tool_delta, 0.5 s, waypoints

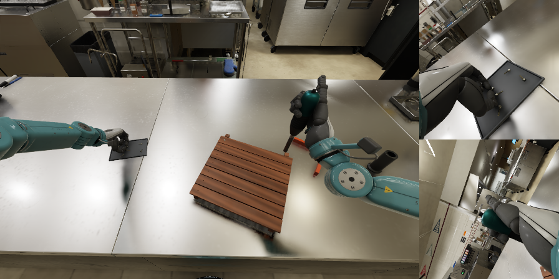R 181 238 360, -78 -38 49, 51 5 86, 0, tips 66 97 78, 20 30 83, 5 25 67. L -360 592 484, 17 99 0, -2 0 -100, 0, tips 18 -36 106, 19 -57 108, 6 -43 74. Base. Head 0 48. Camera 591, 0 74 67, 100 0 0

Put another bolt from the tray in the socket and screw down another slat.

R500500501500499500500t499499502i501500488m501504493 L499501503500500500501t501492497i501508497m500500496 B500500500
